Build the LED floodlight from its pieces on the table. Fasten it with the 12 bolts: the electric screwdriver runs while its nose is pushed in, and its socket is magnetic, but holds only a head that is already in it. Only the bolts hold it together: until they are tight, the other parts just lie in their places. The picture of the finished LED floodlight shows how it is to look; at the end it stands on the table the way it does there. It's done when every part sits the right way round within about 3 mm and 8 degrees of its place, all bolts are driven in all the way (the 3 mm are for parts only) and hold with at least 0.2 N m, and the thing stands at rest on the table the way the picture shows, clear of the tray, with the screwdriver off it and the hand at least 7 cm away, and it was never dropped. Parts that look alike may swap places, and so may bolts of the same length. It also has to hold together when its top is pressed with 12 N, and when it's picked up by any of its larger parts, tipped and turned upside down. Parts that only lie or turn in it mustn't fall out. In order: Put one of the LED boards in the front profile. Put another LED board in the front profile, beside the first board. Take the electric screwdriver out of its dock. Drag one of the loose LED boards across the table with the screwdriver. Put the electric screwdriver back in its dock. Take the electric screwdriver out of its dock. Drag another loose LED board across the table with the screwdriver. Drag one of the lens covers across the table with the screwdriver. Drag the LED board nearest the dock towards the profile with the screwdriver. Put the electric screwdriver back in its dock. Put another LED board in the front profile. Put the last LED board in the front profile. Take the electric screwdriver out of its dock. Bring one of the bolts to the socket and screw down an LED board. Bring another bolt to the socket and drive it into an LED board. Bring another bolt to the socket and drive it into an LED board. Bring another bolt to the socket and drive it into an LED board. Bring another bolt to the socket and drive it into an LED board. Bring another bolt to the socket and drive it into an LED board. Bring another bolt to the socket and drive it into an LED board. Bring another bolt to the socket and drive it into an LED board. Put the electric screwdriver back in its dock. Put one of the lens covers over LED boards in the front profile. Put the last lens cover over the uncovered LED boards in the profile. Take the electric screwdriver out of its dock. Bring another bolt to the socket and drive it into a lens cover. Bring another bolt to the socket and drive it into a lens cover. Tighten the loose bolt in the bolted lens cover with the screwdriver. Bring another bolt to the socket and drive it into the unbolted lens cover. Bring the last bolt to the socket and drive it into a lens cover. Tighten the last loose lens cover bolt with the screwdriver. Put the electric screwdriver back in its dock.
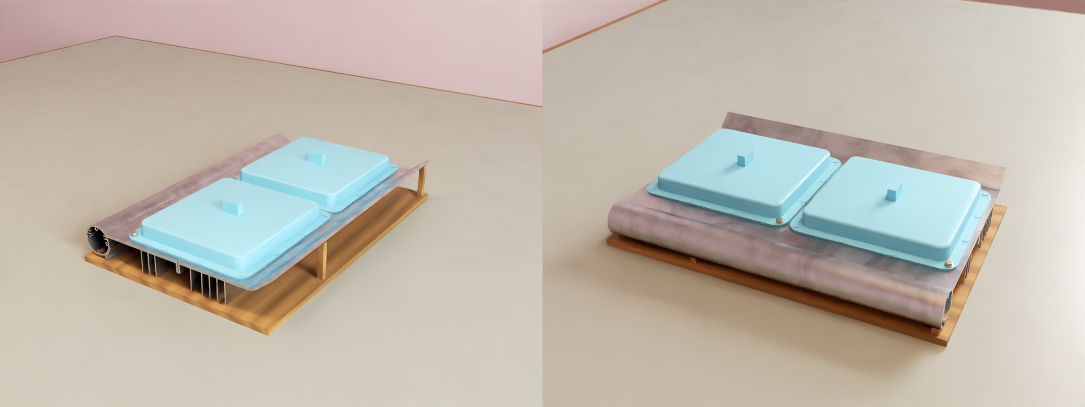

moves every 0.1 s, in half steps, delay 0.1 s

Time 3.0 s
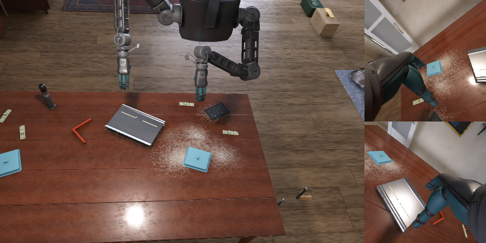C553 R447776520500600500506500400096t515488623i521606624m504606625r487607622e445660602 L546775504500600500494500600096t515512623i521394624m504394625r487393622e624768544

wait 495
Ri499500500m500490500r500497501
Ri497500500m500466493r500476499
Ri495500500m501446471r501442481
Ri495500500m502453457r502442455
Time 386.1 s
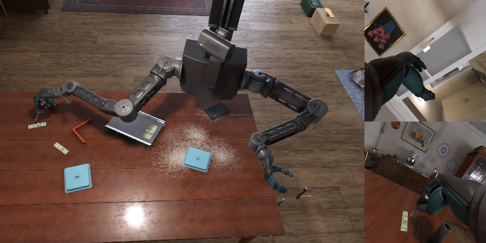C553 R328810493448584484415447498027t517527624i521568625m504569624r488566622e453777465 L640768369584500445555500584075t515498625i521408626m504408625r488408622e690751459

Rt502534486
hold
hold
hold
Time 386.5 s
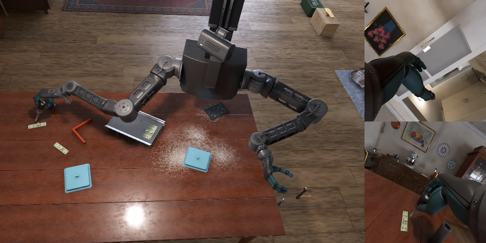C553 R328810493448584484415447498027t516527624i521568625m504569624r488566622e453777465 L640768369584500445555500584075t515498625i521408626m504408625r488408622e690751459

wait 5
Rt502534486
hold
hold
hold
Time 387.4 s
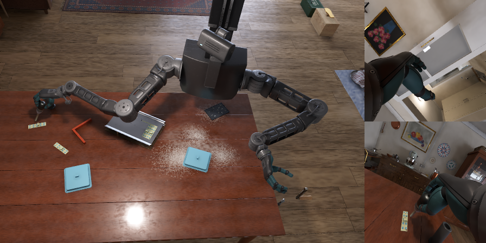C553 R328810493448584484415447498027t516527624i521568625m504570624r488566622e453777465 L640768369584500445555500584075t515498625i521408626m504408625r488408622e690751459

hold
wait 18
R498498501500498500500
R496498502500492500500
R495500503499484503500
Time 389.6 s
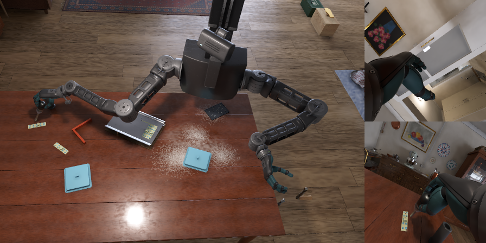C553 R328810493448584483415447497027t515527624i521568625m504570624r488566622e452778466 L640768369584500445555500584075t515498625i521408626m504408625r488408622e690751459

R492502502500476504500e478516526
R491502505500472504500
R491500505499476503500
R495498503499482503500
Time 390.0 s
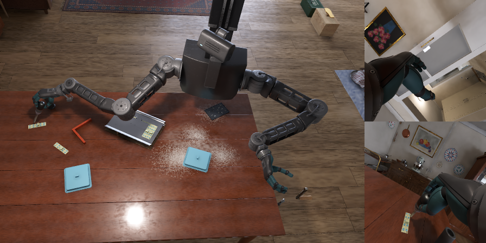C553 R326811494450583474418445482027t515527624i521568625m504570624r488566622e447781472 L640768369584500445555500584075t515498625i521408626m504408625r488408622e690751459

R497498499
hold
hold
hold
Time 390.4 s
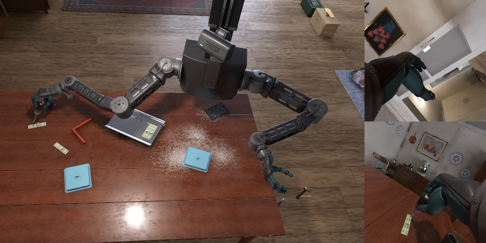C553 R326811494451582471420444478027t515527624i521568625m504570624r488566622e446782474 L640768369584500445555500584075t515498625i521408626m504408625r488408622e690751459

hold
hold
hold
hold
hold
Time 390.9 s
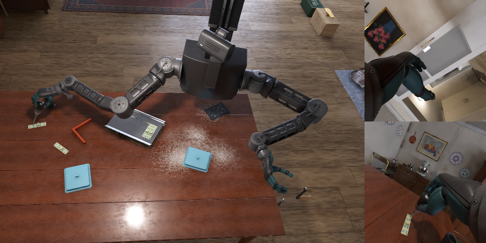C553 R326811494451582471420444478027t515527624i521568625m504570624r488566622e446782474 L640768369584500445555500584075t515498625i521408626m504408625r488408622e690751459

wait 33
R501508502
R501518502
R501524502
R500520500
R503514501
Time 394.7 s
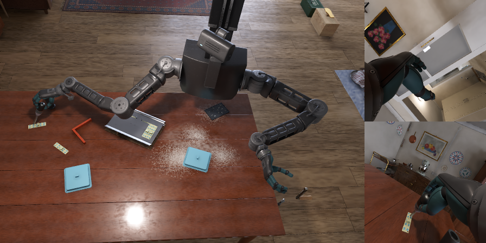C553 R326814494451582471420444478027t515527624i521568625m504570624r488566622e446784475 L640768369584500445555500584075t515498625i521408626m504408625r488408622e690751459

R508508502
R514502504500498500500
R516498505
R520498507
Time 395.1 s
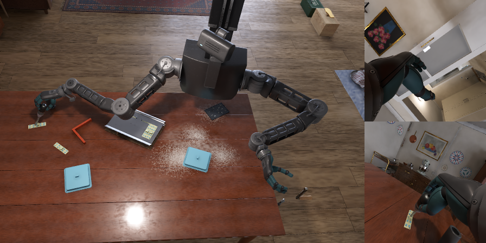C553 R328817495451582471420445477027t515527624i521568625m504570624r488566622e448785474 L640768369584500445555500584075t515498625i521408626m504408625r488408622e690751459

R527498508
R533498510t504534486e518500483
R535498510
R535498510
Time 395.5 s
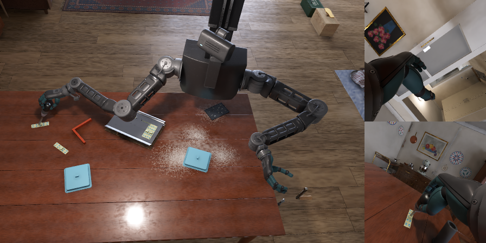C553 R333817496451582471420444477027t515527624i521568625m504570624r488566622e450786472 L640768369584500445555500584075t515498625i521408626m504408625r488408622e690751459

R534498513
R534498513
R534498513e516500487
R535498510
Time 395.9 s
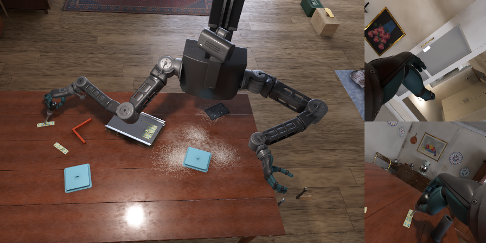C553 R341817499451582471420444477027t516527624i521568625m504570624r488566622e454787469 L640768369584500445555500584075t515498625i521408626m504408625r488408622e690751459

R535498510
R536500512
R537500514
R536500512
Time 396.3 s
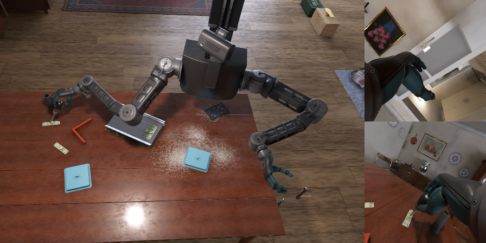C553 R349817501451582471420444478027t516527624i521568625m504570624r488566622e458788467 L640768369584500445555500584075t515498625i521408626m504408625r488408622e690751459

R533498511i500477492e515500490
R534496509
R535496510
R536500512
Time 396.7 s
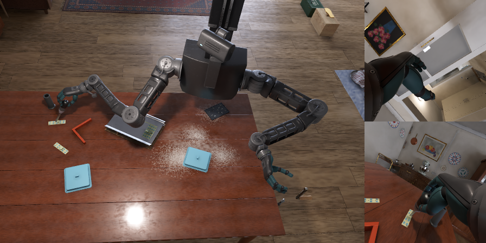C553 R357817504451582471420444477027t516527624i522568625m505570624r488566622e462789464 L640768369584500445555500584075t515498625i521408626m504408625r488408622e690751459

R534502513
R534500513e511500492
R534498513
R525490509
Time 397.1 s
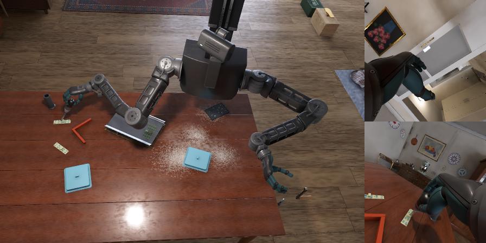C553 R365817507451582471420444478027t515527624i523568625m505570624r488566622e466790463 L640768369584500445555500584075t515498625i521408626m504408625r488408622e690752459

R512480505
R500472500
R492468498
R493476499
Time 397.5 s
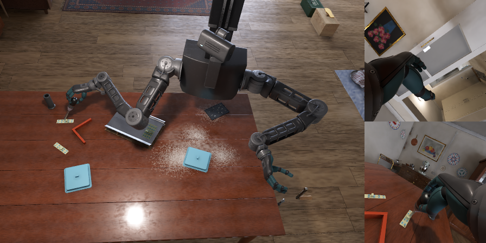C553 R368814508451582471420445477027t515527624i523568625m505570624r488566622e466789462 L640768369584500445555500584075t515498625i521408626m504408625r488408622e690752459

Rt504534486
R500496500
hold
Rt505534486
